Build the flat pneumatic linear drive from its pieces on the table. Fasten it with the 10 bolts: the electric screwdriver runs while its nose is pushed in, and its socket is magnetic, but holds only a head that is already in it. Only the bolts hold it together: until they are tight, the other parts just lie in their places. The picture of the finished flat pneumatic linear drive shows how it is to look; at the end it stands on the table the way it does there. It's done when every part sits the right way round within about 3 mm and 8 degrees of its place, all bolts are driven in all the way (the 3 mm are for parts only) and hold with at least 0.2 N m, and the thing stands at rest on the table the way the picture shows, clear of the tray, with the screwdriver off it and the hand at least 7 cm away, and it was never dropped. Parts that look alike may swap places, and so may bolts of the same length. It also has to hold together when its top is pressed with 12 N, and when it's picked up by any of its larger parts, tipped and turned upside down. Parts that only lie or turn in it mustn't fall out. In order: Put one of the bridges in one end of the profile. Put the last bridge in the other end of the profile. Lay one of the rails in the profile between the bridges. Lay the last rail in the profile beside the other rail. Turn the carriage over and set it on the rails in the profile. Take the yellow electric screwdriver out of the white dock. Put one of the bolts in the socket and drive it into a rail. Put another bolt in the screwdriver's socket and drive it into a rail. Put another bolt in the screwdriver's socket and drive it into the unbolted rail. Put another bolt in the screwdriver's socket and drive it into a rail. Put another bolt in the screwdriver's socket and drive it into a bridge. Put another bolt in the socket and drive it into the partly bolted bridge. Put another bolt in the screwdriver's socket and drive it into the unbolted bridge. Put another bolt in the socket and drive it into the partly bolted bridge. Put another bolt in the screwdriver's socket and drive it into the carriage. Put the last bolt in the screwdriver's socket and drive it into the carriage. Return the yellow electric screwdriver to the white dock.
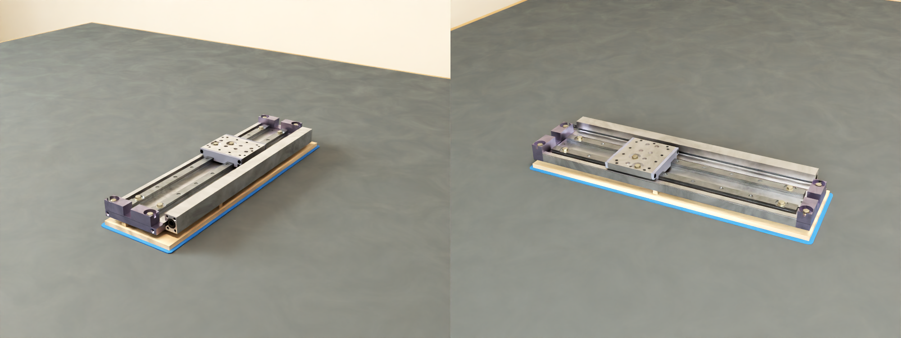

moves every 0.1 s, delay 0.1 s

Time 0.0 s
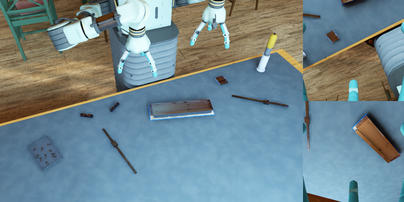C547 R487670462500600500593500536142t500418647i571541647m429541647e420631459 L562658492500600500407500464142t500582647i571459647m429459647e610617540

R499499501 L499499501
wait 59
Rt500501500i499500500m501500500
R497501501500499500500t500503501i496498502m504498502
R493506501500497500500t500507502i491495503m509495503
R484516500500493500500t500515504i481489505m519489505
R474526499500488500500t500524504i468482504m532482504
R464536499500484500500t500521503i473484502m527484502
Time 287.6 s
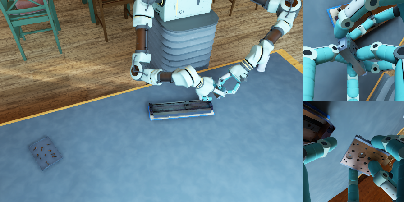C547 R578727479566570527566429525060t500464646i534519647m465519647e488712503 L583724481433570474435428475008t500515631i507494629m491494629e663652547

Lt500507501m487494503
Ri489498497m511498498 Li508497502m490495503
Rm512498498 Lt500501501i504498502m497499502
Rm512497498 L500499501t500504501i505497501m498499501
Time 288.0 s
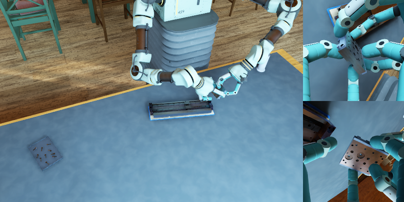C547 R578727479566570527566429525059t500464646i533518647m465519647e488712503 L583724482433570474435428475029t500522632i518489631m479488632e663652547

Rm513497498 L501500502t500505501i505498501m498499501
Ri489499498 L503501503i504498500m498499500e500500500
Ri488499498m514498498 L504499503
Rm514498498 L506494504t500502500i502499500m498499500
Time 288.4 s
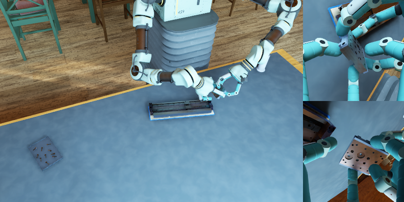C547 R578727479566570527566429525059t500464646i533518647m465518647e487712503 L584724482433570474435428475037t500527633i523487633m477487633e663652547

Rm515498497 L512486506
Ri487499497m515498497 L517479509t500502500i503499500m497498500
Ri486499497 L519477509i502499500m498499500
Rm515498497 L517480507
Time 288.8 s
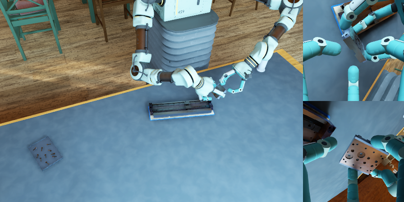C547 R578727479566570527566429525059t500464646i534518647m466518647e487712503 L589719484433570474435428475042t500529633i525486633m475485633e666649550

Rm516498497 L510488505
Ri485499496
Rm516499496
Rm517499496
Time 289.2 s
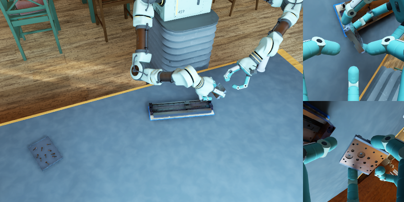C547 R578727479566570527566429525059t500464646i534518647m466518647e487712503 L593716485433570474435428475043t500529633i526485633m474485633e669647554

Ri484498497
Ri483498496
Rm517499495
Rm518499495
Ri482498496
hold
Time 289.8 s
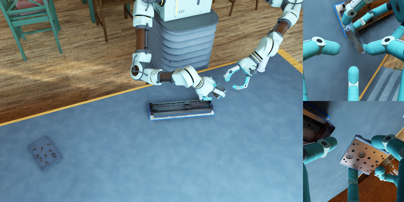C547 R578727479566570527566429525059t500464646i534519647m467518647e488712503 L593716485433570474435428475043t500529633i526485633m474485633e669647554

Ri481498495m518498495
hold
Ri480498495
Rm519498495
Ri479497495
hold
hold
Ri478497495m520498495
hold
hold
Ri477497494m521498494
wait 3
Ri476497493m522498494
hold
hold
Ri475496493
hold
Rm523497493
R499496501t500504500i492499498m507500498 L502498502501500498500
R499491501499499500500i497500499m502500499 L508498504501500497500
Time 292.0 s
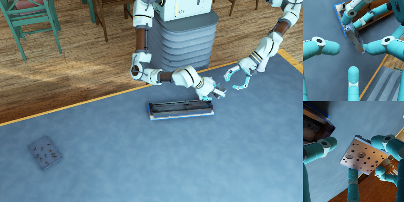C547 R578727479566570527566429525059t500464646i533518647m467519647e487712503 L593716485433570474435428475043t500529633i526485633m474485633e669647554

R498487501495495499500t500504501i498500500m501500500 L518497509503499494500
R496484501490490498500t500501500i497499500m503499500 L530496515505498490500
R493486501484483498500i495498499m504499499 L542493520506497486500
R491489500478477497500 L551492524508497483500
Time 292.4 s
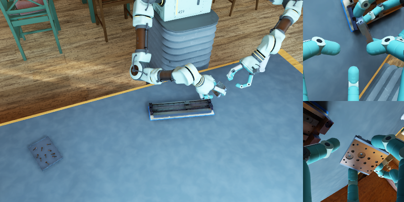C547 R578724479565571527563430532058t500468647i534519647m465519647e487709501 L599715488438575476431434472043t500529633i526485633m474485633e670642557

R489494500475472497500e491483484 L555492525509497482500
R489496500473469496500 L557493525509497481500
R489498499473468497500 L556495525509497481500e506484519
R489498499474467497500 L557495526509497481500e508494520
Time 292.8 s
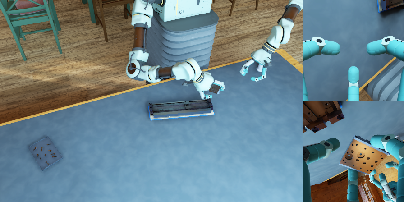C547 R574721479559576525544443569057t500468646i534518647m465519646e483704496 L619714496457588482420453463044t500529633i526485633m474485633e673631564

R489498500475466497500 L557496526510497481500e509500519
R489498500475466497500 L557496526509496481500e507500517
R488498500476466497500 L555497526509496481500e506501515
R488499500477465498500 L550497525508497482500
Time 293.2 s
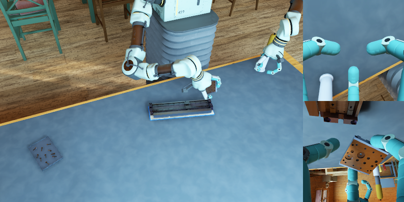C547 R570721478552582522507470595057t500468646i534518647m465519646e479696491 L641713506479597491413477456044t500529633i526485633m474485633e677629573

R488497499478464498500 L541496520507498485500e503500508
R489497499478464499500 L529496513505499489500e502503504
R488498499479463499500 L517497508504499494500
R489498499480463499500
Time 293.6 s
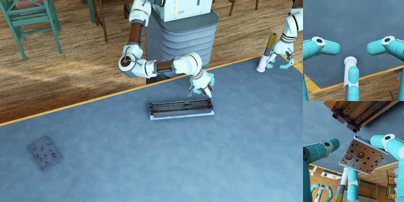C547 R566721477545587519463498593057t500468646i534518647m465519646e475689487 L657712513497600498412497452044t500529633i526485633m474485633e678629578

R488498499481462499500
R488498500482462500500 L499498501500500499500
R488499500482462500500
R489499500483462501500
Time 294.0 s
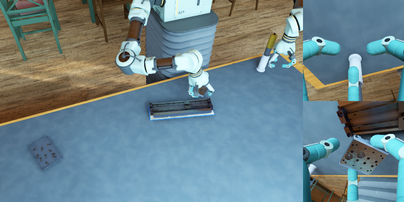C547 R562721477536592516425519563057t500468646i534518647m465519646e473681484 L659712514500600500413500451044t500529633i526485633m474485633e679629578

R489499500484461501500
R489498500486460501500
R488498500487460502500 L499499500
R488498499487460502500
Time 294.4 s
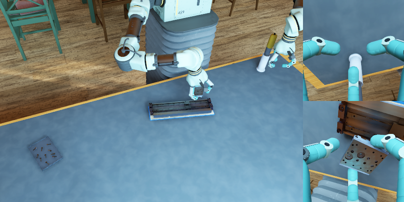C547 R558721477528595513405526516058t500468646i534518647m465519646e473673481 L660712514500600500413500451044t500529633i526485633m474485633e679629578

R488498500488460502500e502483495
R488498500489459502500
R489499500490459503500
R489498499490459504500
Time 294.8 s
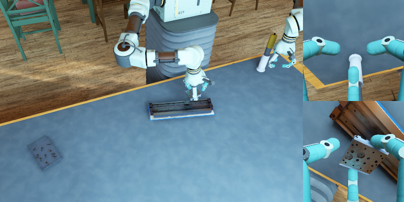C547 R554721476520598510410522463058t500468646i534518647m465519646e472666479 L659712514500600500413500451044t500529633i526485633m474485633e679629578

R489498500491459504500
R489498500492459504500
R489498500494459504500
R489498500494458505500
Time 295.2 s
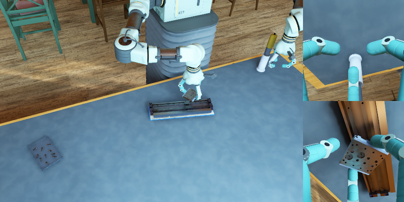C547 R550721476511599506440511421058t500468646i534518647m465519646e473659478 L659712514500600500413500451044t500529633i526485633m474485633e678629578

R489499500495459505500
R489501500496461506500
R491505500497468505500
R493509501498476504500
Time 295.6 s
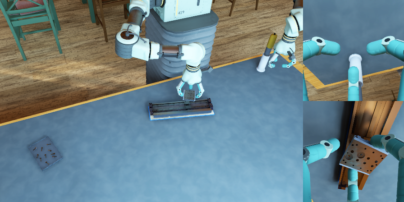C547 R546721475502600502487502401058t500468646i534518647m465519646e475652477 L659712514500600500413500451044t500529633i526485633m474485633e679629578

R496512501499485502500
R497511501
R498508501
hold
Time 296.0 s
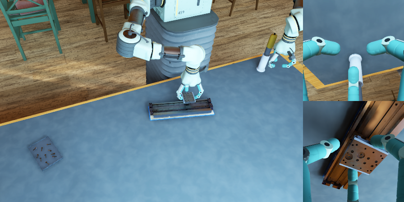C547 R544725475498600501510501401058t500468646i534518647m465519646e476652476 L659712514500600500413500451044t500529633i526485633m474485633e679629578

hold
hold
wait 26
R499500500
R500503501499500500500e501508501
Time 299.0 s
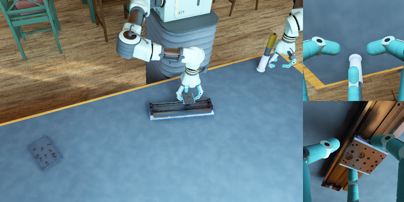C547 R544727475498600500510501400058t500468646i534518647m465519646e476652476 L659712514500600500413500451044t500529633i526485633m474485633e679629578

R500509501499501499500 Le500502497
R500515502498501498500
R499519501498502498500
R500516501
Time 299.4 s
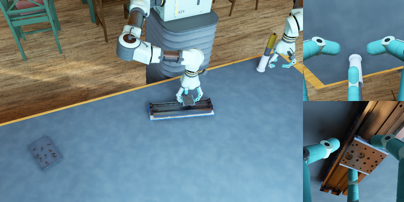C547 R544731476499600499509499400057t500468646i534518647m465519646e476656477 L659712514500600500413500451044t500529633i526485633m474485633e679629578

R501512501
R501508502
R500504501
hold
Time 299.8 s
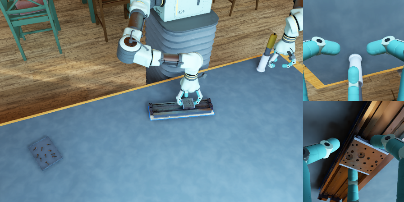C547 R545735476500600498508498400057t500468646i534518647m465519646e476660477 L659712514500600500413500451044t500529633i526485633m474485633e679630578

hold
R499499501
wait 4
Ri496500500m504500500
R498500501t500499500
Ri497500500m503500500
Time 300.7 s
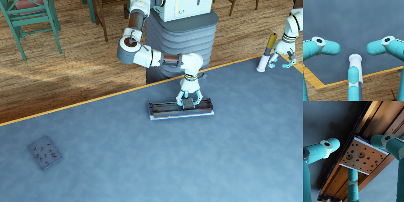C547 R545736476500600498508498400058t500468646i534518647m465519646e476660477 L659712514500600500413500451044t500529633i526485633m474485633e679630578

R499501501i497500499
R499501500
R500501500
R500500500
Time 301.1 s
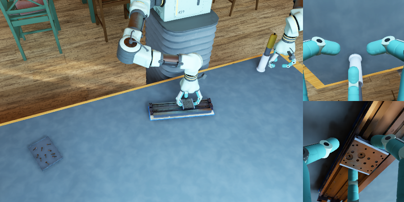C547 R545737476500600498508498400059t500467646i534518647m465519647e476661478 L659712514500600500413500451044t500529633i526485633m474485633e679630578

R500500500
R499500499
R497500499
R496500499
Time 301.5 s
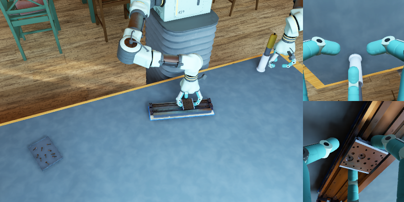C547 R545737475500600498508498400059t500467646i534518646m464519647e476661478 L659712514500600500413500451044t500529633i526485633m474485633e679630578

hold
R499499501
R501499502
R502499502
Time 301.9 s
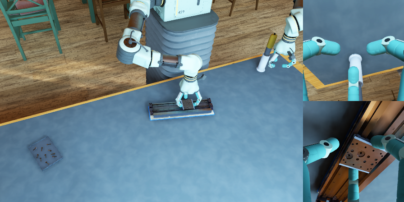C547 R544737475500600498508498400057t500467646i533518646m467519646e476661478 L660712514500600500413500451044t500529633i526485633m474485633e679630578

R501499502
R499499502
R497499502
R496499502
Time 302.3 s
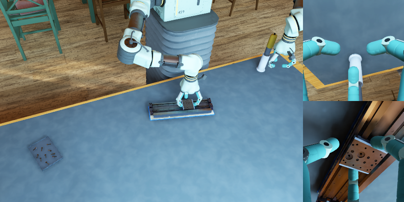C547 R545737475500600498508498400057t500467646i532518646m466519647e476661478 L659712514500600500413500451044t500529633i526485633m474485633e679630578

R497499502
R499499503
R501499502
R502499502
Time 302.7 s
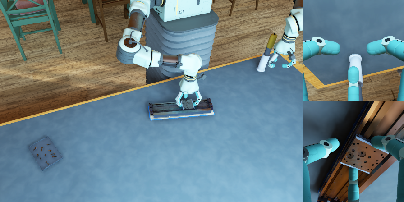C547 R544737476500600498508498400057t500467646i533519646m466519647e476661478 L659712514500600500413500451044t500529633i526485633m474485633e679630578

hold
R500498500
R498499499
R496499499
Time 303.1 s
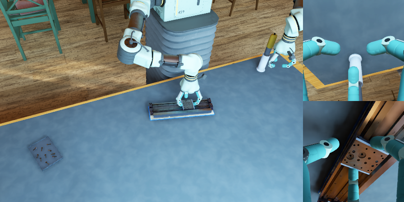C547 R545737476500600498508498400056t500467646i532518646m466519647e476661478 L659712514500600500413500451044t500529633i526485633m474485633e679630578

R497499499
R499499500
R501499501i497500500
R502499501
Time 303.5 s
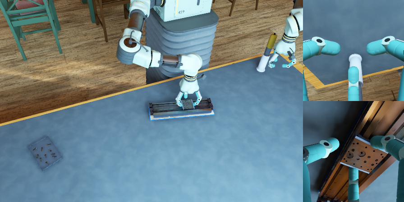C547 R544737475500600498508498400056t500467646i533518646m467519646e476661478 L659712514500600500413500451044t500529633i526485633m474485633e679630578

hold
hold
R498499501m502499500
hold
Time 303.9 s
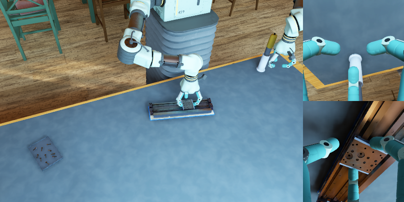C547 R545737476500600498508498400056t500467646i531518646m466519647e477661478 L659712514500600500413500451044t500529633i526485633m474485633e679630578

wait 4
Rm501500500
Rt500497500i501501500m500501500
Rt500493500i505503500m497502500
Rt500490500i506504500m495503500
